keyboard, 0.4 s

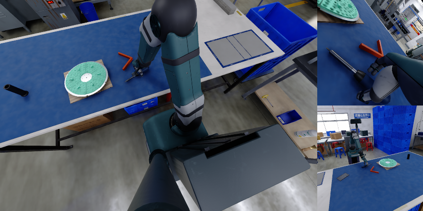R -146 649 522, 4 100 3, -59 0 81, 58, tips 15 10 124, 21 83 125, 4 83 125. Base. Camera 676, 0 93 36, 100 0 0

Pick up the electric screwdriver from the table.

> f4 x1 thumb 0 3 0 index 0 -3 0 middle 0 -3 0
